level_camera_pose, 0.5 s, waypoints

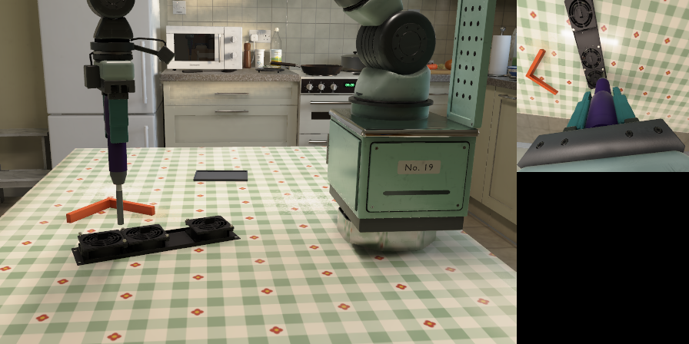R -240 173 910, -1 100 0, 43 0 -90, 37. Camera 400, 0 25 97, 100 -1 0
R440543478499600500543500410037

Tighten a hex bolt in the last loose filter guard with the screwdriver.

R441549478499600500543500410027
